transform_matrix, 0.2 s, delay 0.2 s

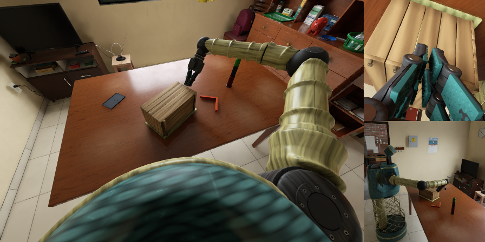R 765 -258 165, -32 49 -81, -84 -54 0, 6. Base. Head -17 54. Camera 120 -22 688, 56 -17 -81, -28 -96 0
matrix: 0.444 -0.839 -0.315 0.765 -0.681 -0.544 0.490 -0.258 -0.583 -0.002 -0.813 0.165; gripper: 0.006
base: 0.000 0.000 0.000
head: -0.288 0.942

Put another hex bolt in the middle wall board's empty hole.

matrix: 0.443 -0.839 -0.315 0.766 -0.682 -0.544 0.490 -0.257 -0.582 -0.003 -0.813 0.162; gripper: 0.000
